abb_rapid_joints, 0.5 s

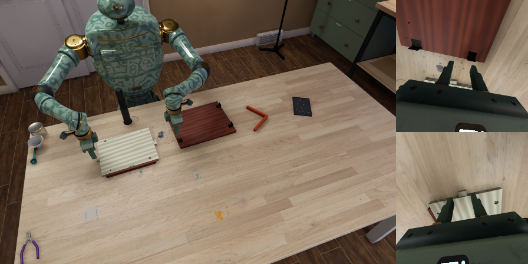R joints 86 42 -71 82 -143 116 87, 595 -276 62, 0 0 -100, -100 -3 0, 40. L joints 85 21 -65 77 115 -128 7, 594 121 80, -2 -2 -100, 100 2 -2, 39. Torso joints 210. Base. Camera 1465 -44 1030, -64 21 -74, 32 95 -1
T_ROB_R: MoveAbsJ [85.8,41.7,-71.2,81.8,-142.7,115.6,87.3], vmax, fine, tool0;
T_ROB_R: g_MoveTo 40.1;
T_ROB_L: MoveAbsJ [84.7,20.8,-65.3,77.5,115.2,-127.5,7.3], vmax, fine, tool0;
T_ROB_L: g_MoveTo 39.4;
Set_torso [210.1];
Set_base [0.0,0.0,0.0];

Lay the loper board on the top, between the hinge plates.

T_ROB_R: MoveAbsJ [85.6,41.4,-71.2,81.9,-142.8,115.4,87.7], vmax, fine, tool0;
T_ROB_L: MoveAbsJ [85.2,7.0,-69.2,69.2,108.5,-123.4,11.2], vmax, fine, tool0;
Set_base [0.0,0.2,0.0];
